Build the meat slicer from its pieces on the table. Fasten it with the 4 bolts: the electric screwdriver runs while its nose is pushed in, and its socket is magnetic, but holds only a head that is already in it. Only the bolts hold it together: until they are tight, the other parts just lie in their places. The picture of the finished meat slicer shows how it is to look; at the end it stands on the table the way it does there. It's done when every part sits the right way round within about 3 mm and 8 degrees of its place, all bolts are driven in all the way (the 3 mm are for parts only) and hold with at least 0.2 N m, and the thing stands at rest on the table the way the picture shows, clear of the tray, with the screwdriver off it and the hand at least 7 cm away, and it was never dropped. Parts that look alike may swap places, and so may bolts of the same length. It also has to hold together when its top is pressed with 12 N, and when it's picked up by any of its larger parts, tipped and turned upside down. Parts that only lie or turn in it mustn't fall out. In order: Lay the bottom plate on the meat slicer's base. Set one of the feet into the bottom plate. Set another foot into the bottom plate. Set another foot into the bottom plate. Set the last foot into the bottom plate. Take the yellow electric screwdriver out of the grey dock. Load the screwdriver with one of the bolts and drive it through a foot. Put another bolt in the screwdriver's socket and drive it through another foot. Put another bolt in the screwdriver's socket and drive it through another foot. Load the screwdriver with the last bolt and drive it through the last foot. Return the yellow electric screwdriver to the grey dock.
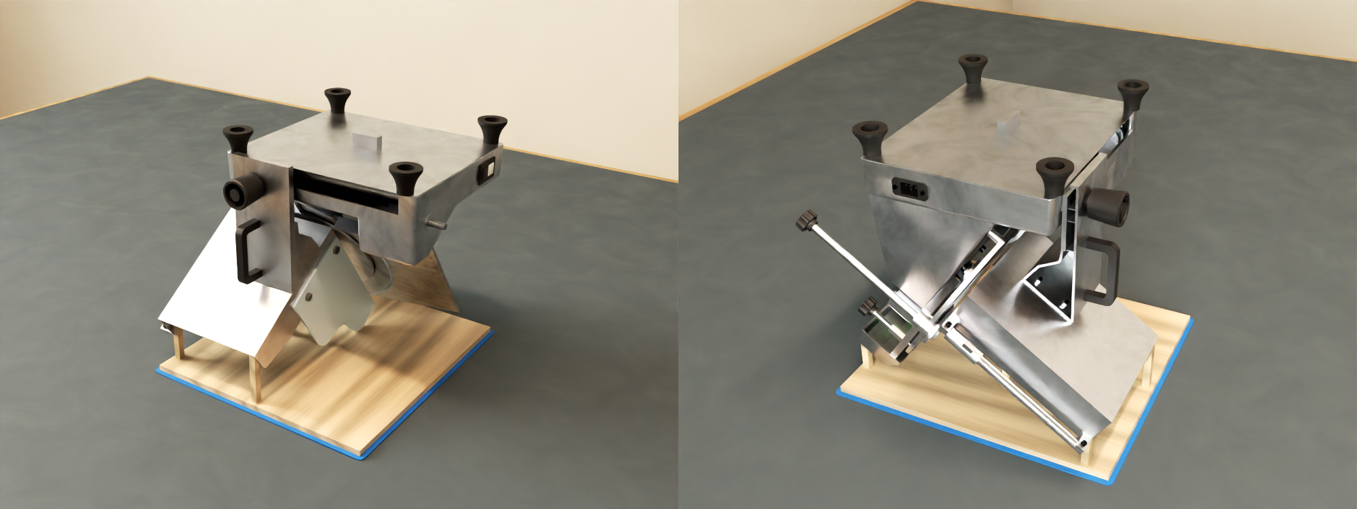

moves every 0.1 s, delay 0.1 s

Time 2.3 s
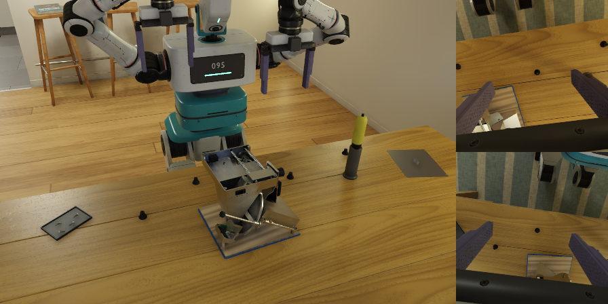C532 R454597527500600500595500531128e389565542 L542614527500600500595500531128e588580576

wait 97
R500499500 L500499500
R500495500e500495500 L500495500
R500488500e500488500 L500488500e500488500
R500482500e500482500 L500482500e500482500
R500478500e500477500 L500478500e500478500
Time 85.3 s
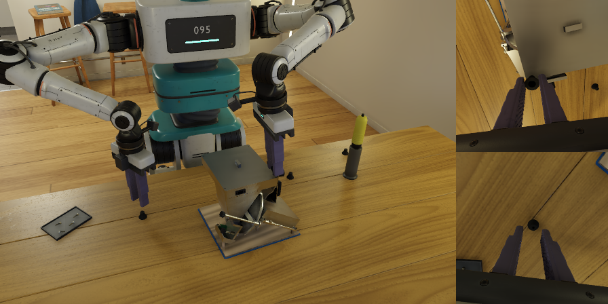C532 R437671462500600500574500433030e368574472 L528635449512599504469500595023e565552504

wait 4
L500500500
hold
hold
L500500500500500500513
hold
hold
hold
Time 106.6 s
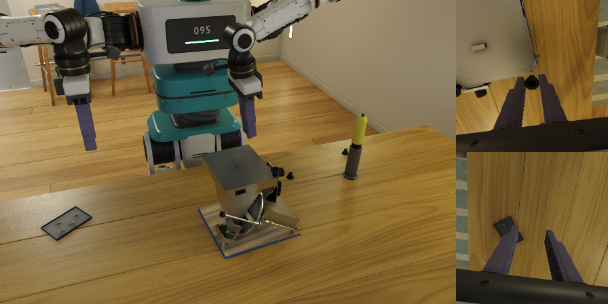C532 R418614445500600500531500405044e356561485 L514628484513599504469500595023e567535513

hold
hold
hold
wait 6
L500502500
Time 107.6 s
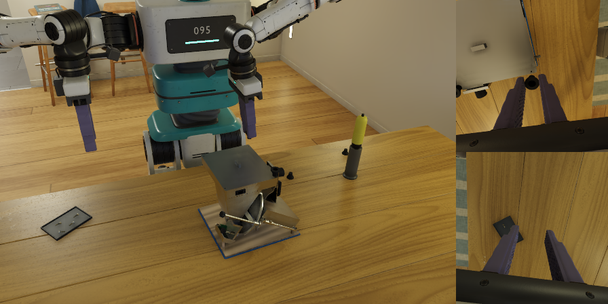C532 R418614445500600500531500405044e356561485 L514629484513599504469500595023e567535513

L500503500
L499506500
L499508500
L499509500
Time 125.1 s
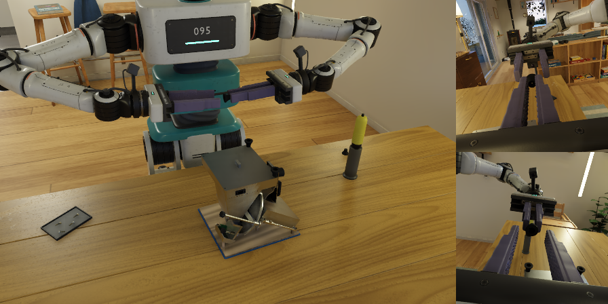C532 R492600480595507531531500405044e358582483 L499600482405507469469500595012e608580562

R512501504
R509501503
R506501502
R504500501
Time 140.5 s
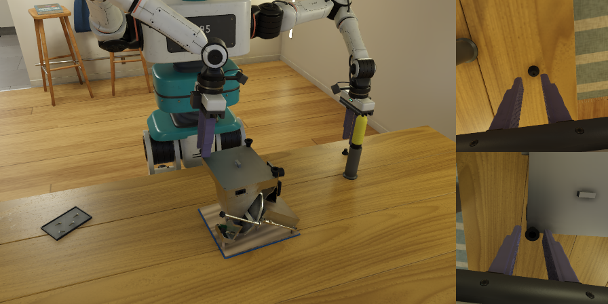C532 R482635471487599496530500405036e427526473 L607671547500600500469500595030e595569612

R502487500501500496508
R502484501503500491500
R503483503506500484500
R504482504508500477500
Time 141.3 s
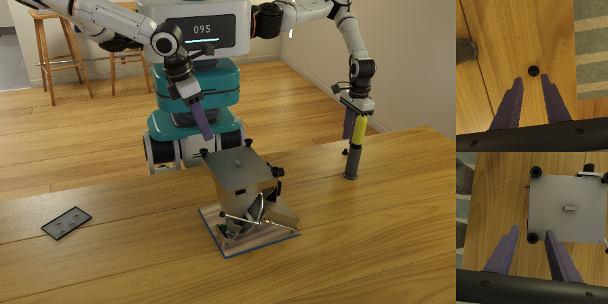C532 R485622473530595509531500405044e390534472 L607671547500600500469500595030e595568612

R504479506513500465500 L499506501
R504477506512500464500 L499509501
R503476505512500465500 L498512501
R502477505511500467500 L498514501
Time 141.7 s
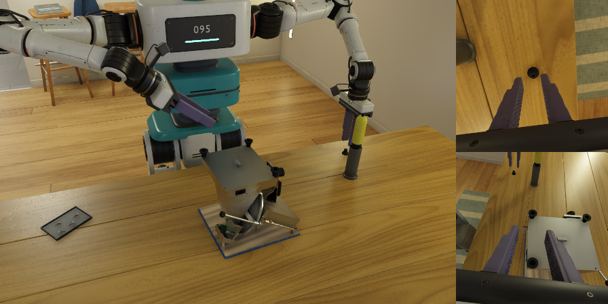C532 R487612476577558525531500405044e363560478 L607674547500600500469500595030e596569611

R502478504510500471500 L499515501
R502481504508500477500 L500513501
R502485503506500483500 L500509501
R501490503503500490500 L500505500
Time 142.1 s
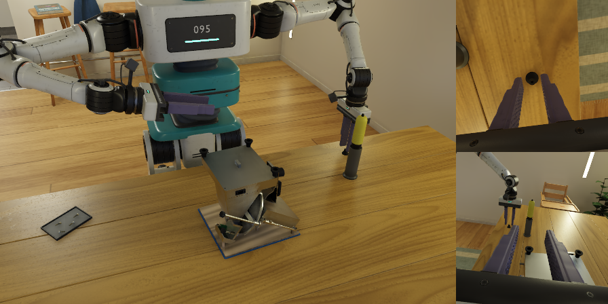C532 R488603477594518530531500405044e356577485 L606680548500600500469500595030e598569608

R501494502501500495500
L500501499
R501499501 L500501500500500500497
hold
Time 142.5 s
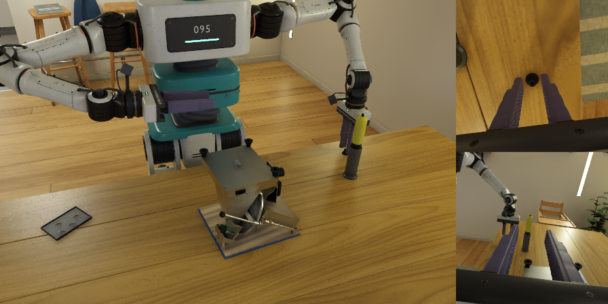C532 R488600478595507530530500405044e356580485 L606681547500600500469500595030e598569608

hold
hold
L500500500500500500497
hold
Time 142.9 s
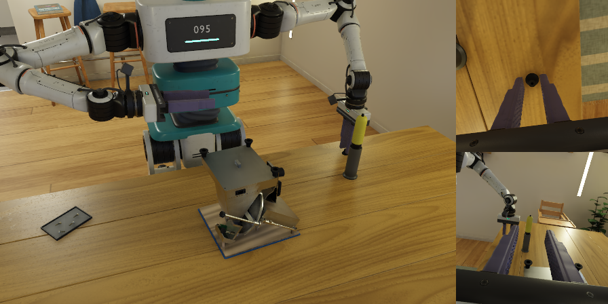C532 R488599478595507530530500405044e356580485 L606681548500600500469500595027e598569607

L500500500500500500497
hold
L500500500500500500497
hold
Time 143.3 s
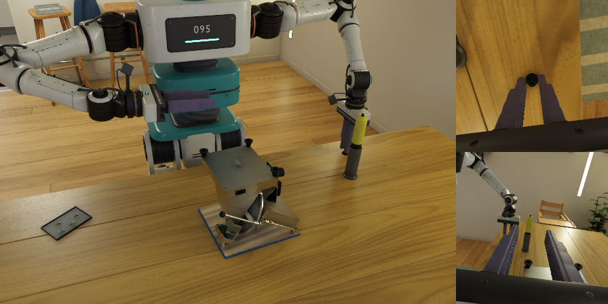C532 R488599478595507530530500405044e356580485 L606681548500600500469500595021e598569607

L500500500500500500497
hold
L500500500500500500497
hold
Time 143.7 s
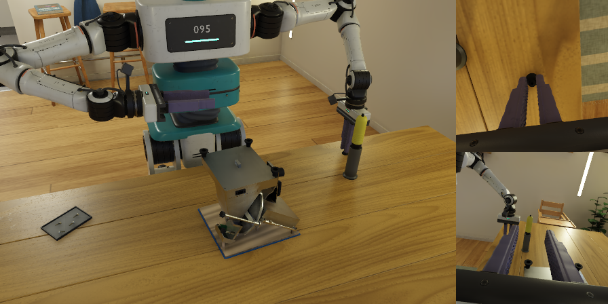C532 R488599478595507530530500405044e356580485 L606681548500600500469500595015e598569607

L500500500500500500497
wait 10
L500498500
L500496500
L498490499
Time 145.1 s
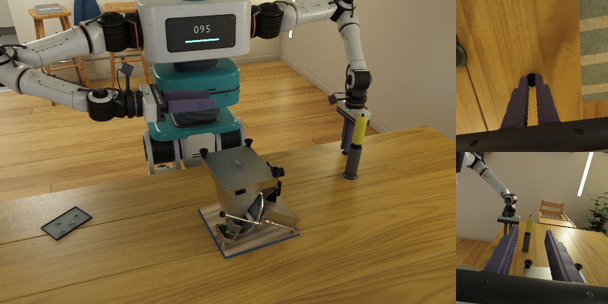C532 R488599478595507530530500405044e356580485 L606681548500600500469500595012e598569608

L496484497499500501500
L491477494498500504500
L486471490498500507500e493501511
Re501497498 L479466485497500510500
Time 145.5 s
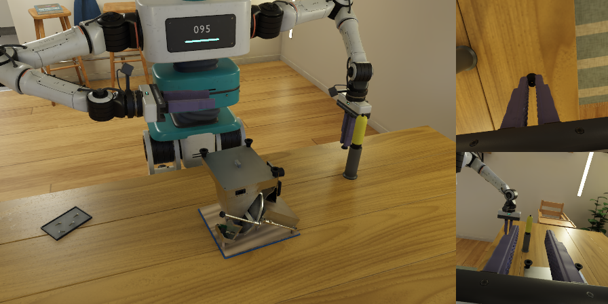C532 R488599478595507530530500405044e356580485 L603673546496600498469500595012e596568611

L473464482496500513500
L467464479495500515500
L465465476495500517500
L463467475495501517500
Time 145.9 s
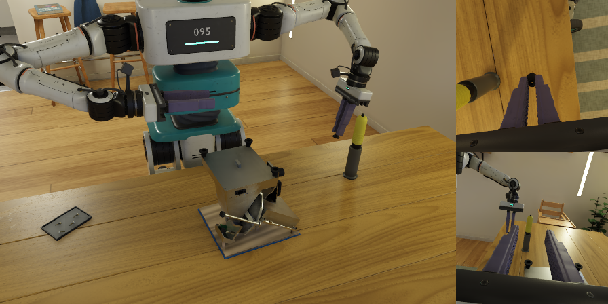C532 R488599478595507530530500405044e356580485 L591657538477597492469500595012e594570614

L461469474494501517500
L460470473494500517500
L460470473495500517500
L460469472495500517500
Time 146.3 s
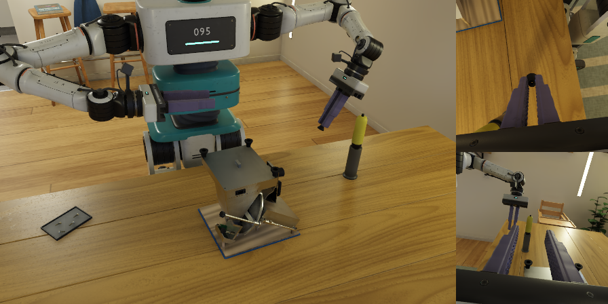C532 R488599478595507530530500405044e356580485 L574643526454588485470500595012e596571611

L460469472494500517500
L461470472494500517500
L461472473494500517500
L460473474494500517500
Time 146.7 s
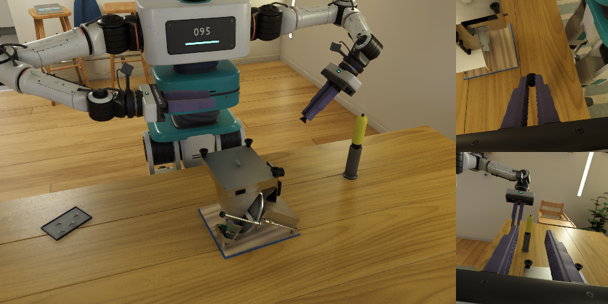C532 R488599478595507530530500405044e356580485 L556630515434572479470500595012e600573604

L458473474494499517500
L458474474495499517500
L459474475495500517500
L459475474494500517500e508499474
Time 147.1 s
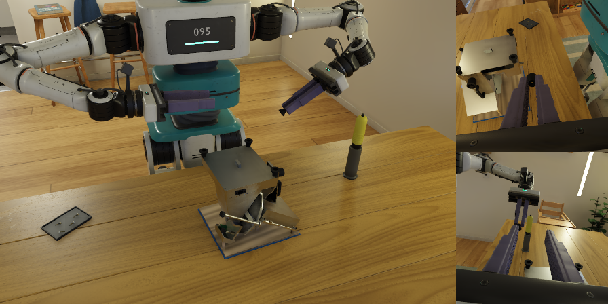C532 R488599478595507530530500405044e356580485 L538619503419552474470499595012e604574596

L458476473494499517500
L458477473494499516500e507500467
Re500504500 L459477474494500516500
L461479476494500515500e504504463
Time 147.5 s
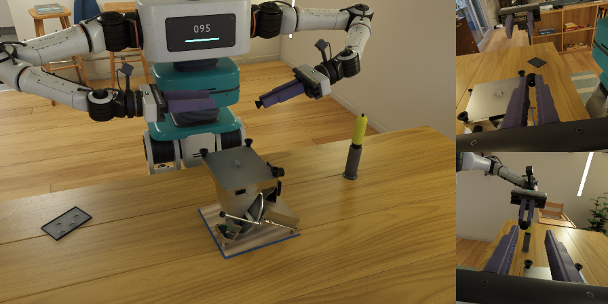C532 R488599478595507530530500405044e356578485 L520608492408528471470500595012e607574583

Re500503500 L462483479495499513500
L467487483496499510500e500503468
R500501500501500500500e500504500 L473493488498499507500
L482495492498499504500e499503482
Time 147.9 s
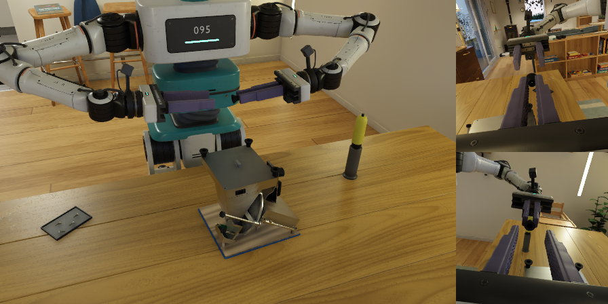C532 R488599478595507530530500405044e356579485 L504601484405510470470500595012e608578567

L490499496
L496498497
L498500499
hold
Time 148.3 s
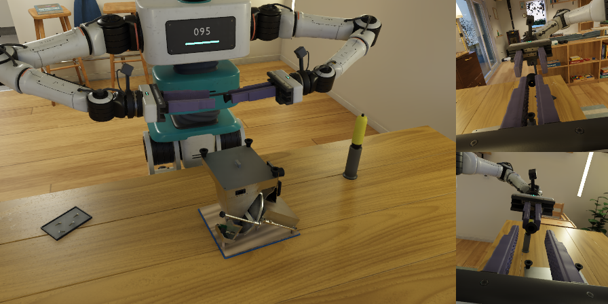C532 R488599478595507530530500405044e356580485 L500600482405507469469500595012e608579562

hold
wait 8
R501500501
R503501501
R506502502
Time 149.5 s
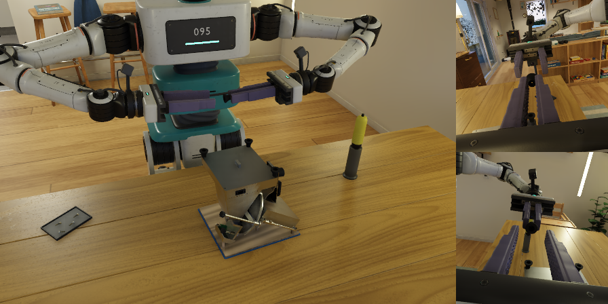C532 R489600478595507530530500405044e356580485 L500600482405507469469500595012e608579561

R509502503
R512502504
R514502505
R513502505
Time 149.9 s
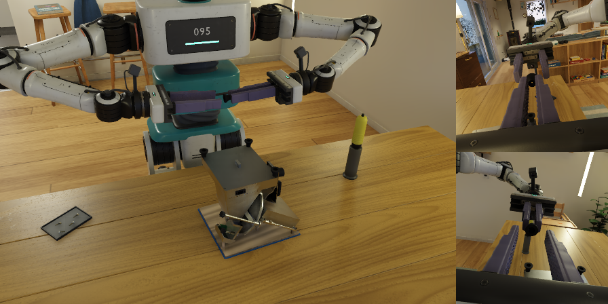C532 R492600479595507531531500405044e358581482 L500600482405507469469500595012e608579561

R511501504
R508500503
R505500502
hold
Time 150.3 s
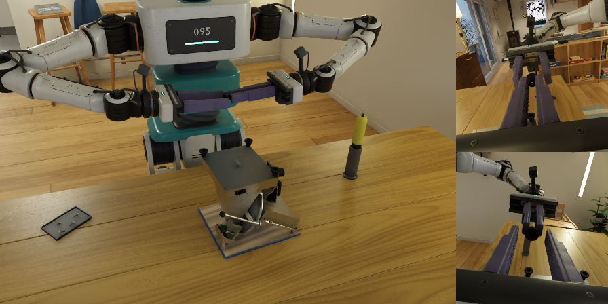C532 R497601481595507531531500405044e361582479 L500600482405507469469500595012e608579561

R501500500
R501500500500500500497
hold
hold
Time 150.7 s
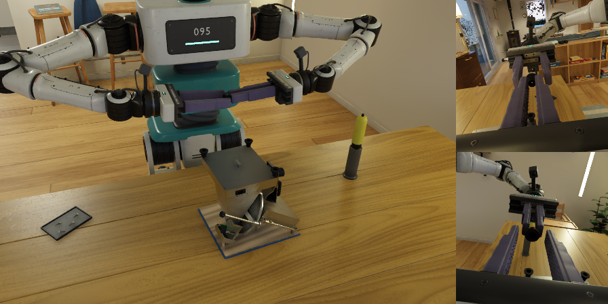C532 R498601482595507531531500405044e362582478 L500600482405507469469500595012e608579561

hold
R500501500500500500497
hold
R500500500500500500497
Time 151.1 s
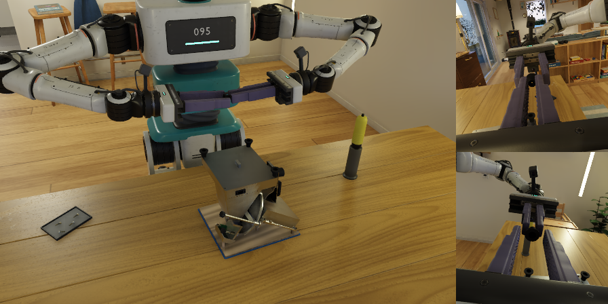C532 R498601482595507530531500405038e362582478 L500600482405507469469500595012e608579561

hold
R500500500500500500497
R500500500
R500500500500500500497
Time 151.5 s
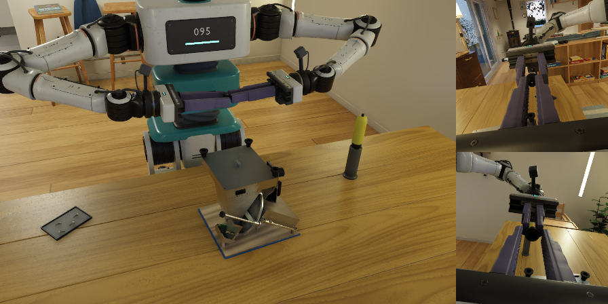C532 R498601482595507531531500405032e362582478 L500600482405507469469500595012e608579561

hold
R500500500500500500497
hold
R500500500500500500497
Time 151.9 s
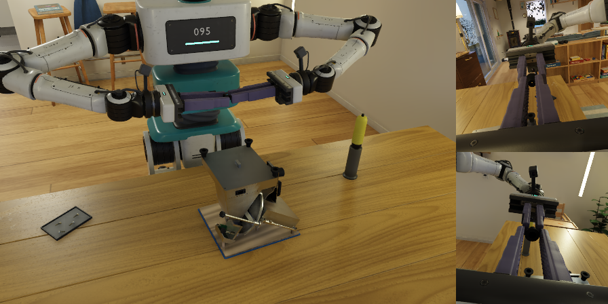C532 R498601482595507531531500405026e362582478 L500600482405507469469500595012e608579561

hold
R500500500500500500497
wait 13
L500500500500500500518
hold
hold
hold
hold
hold
hold
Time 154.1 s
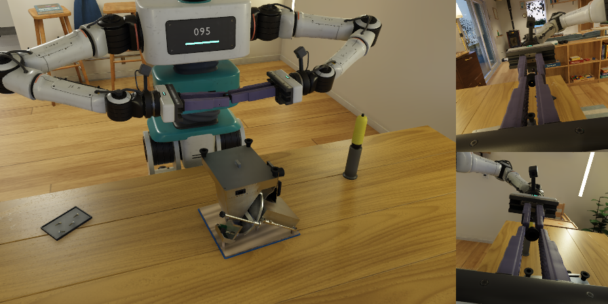C532 R498601481595507530531500405023e362582478 L500600482405507469469500595021e608579561

hold
hold
R499500499 L502500501
R497499499 L504499502
R494500496499500501500 L508499503
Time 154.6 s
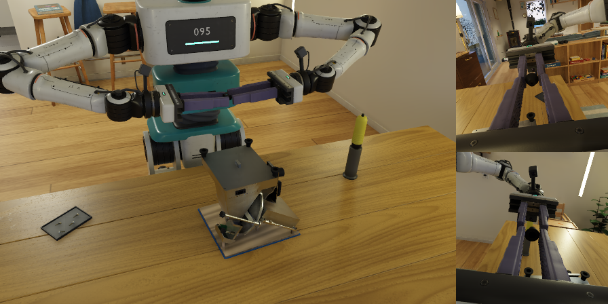C532 R498601481595507530531500405023e362582478 L500600482405507469469500595030e608579562

R492502492499500503500 L513499505500501499528
R492505486498500508500 L521500507501503497500
R493508481496499513500 L528501510502506495500
R495512476493499520500 L535502514502511490500
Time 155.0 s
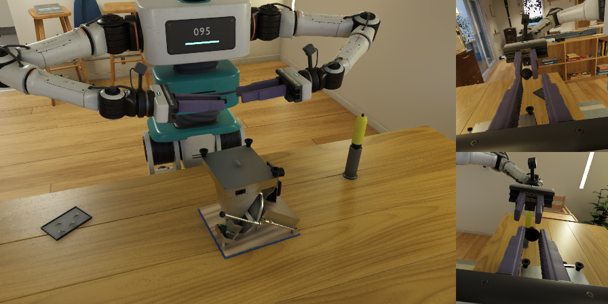C532 R494602477594516530531500405023e361579479 L508600485404510472472500596043e608577567

R497515473491500526500e519452487 L540504518503516485500
R500517471490500531500 L544505520502521481500e500486490
R502518470489500534500 L548507521501524477500
R503519469488500535500 L550509521499526474500
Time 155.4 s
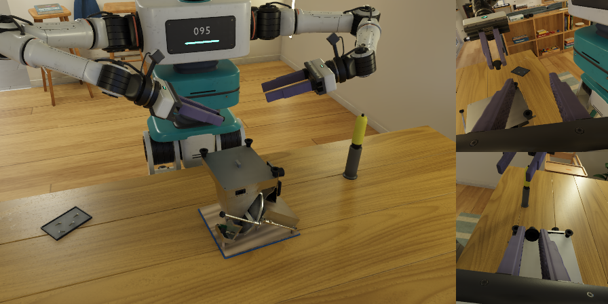C532 R493609465579555527532501405023e369560474 L526601493406533497497501600058e608573568

R503519468487501535500 L551511521497527474500
R503516468487501535500 L553510520495527474500e496483477
R503516469488500535500 L554510519492527475500
R503516470489500533500e580484502 L555510518489528476500
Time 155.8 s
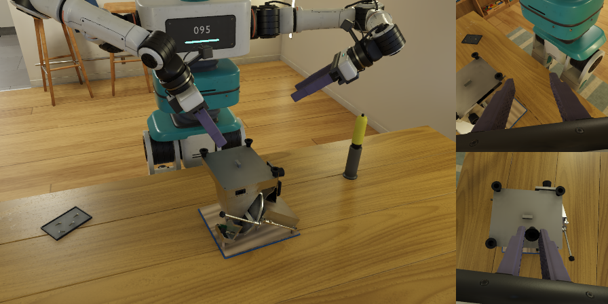C532 R494616453546587515531500405023e396535469 L545605500426563524531501595058e607567558

R503516471489500531500e575502501 L556510516487528477500e498490500
R503516475491500527500e564514499 L556510515485528478500
R504516481493500521500 L555510514483528480500
R504516487495500513500e536518499 L554512511482527482500
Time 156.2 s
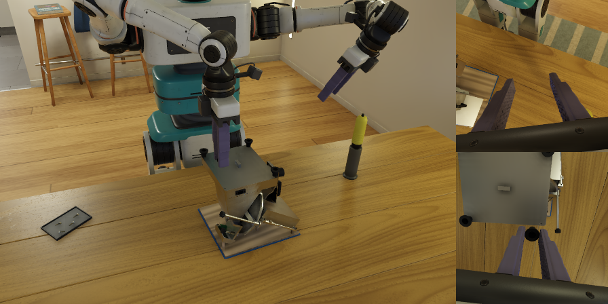C532 R495622440501600501531501405023e428534469 L570610507463587531566501575058e607563559

R504514491497499507500e519519496 L552513509481526484500
R502510495 L545513508482523487500
R501506499499500501500 L538514507484519491500
R501503501 L530515506488514494500
